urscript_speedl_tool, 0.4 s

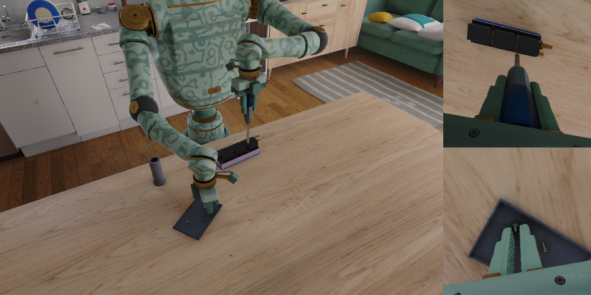R -79 739 605, 0 100 1, 27 1 -96, 9. L 67 530 867, 0 100 1, 86 0 51, 29. Base. Camera 1517, -3 63 78, 100 5 0

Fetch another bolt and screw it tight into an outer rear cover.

speedl(in_tool([-0.001, -0.001, 0.006, 0.00, 0.00, -0.01]), a=5) # right
rq_move(233) # right
speedl(in_tool([0.000, 0.000, 0.000, 0.00, 0.00, 0.00]), a=5) # left
rq_move(255) # left
set_base([0.000, 0.000, 0.000])
